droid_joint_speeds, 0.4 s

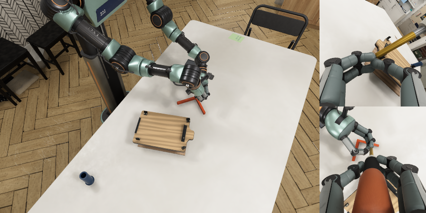R joints 42 -8 60 17 -97 32, 634 -79 264, 5 39 -92, 92 -38 -12, 18, tips 0 -22 145, 12 15 146, -12 12 146. L joints 32 -7 34 71 -53 28, 633 -29 153, 39 -83 -41, -57 -56 60, 0, tips 0 5 129, 12 -4 131, -12 -3 130. Torso joints 869. Base. Camera 829 -682 1088, -32 45 -83, 85 52 -5

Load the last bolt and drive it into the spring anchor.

[-0.02, 0.00, 0.02, 0.01, 0.03, -1.24, 0.97, 0.000, 0.000, 0.000, 0.000, 0.000, 0.000, 0.000, 0.000, 0.000, 0.00, 0.00, 0.00, 0.00, 0.00, 0.00, 1.00, 0.000, 0.000, 0.000, 0.000, 0.000, 0.000, 0.000, 0.000, 0.000, 0.000, 0.000, 0.000, 0.000]
